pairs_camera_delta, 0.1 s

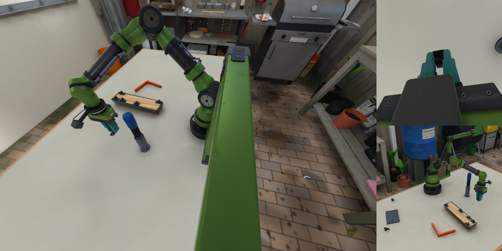R -349 14 585, 0 62 79, 98 17 -13, 17. Camera 540, 0 -62 -78

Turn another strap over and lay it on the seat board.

position x=+15 y=-38 z=+18 rotation rx=+0.0 ry=+10.4 rz=+12.7 grip=-16
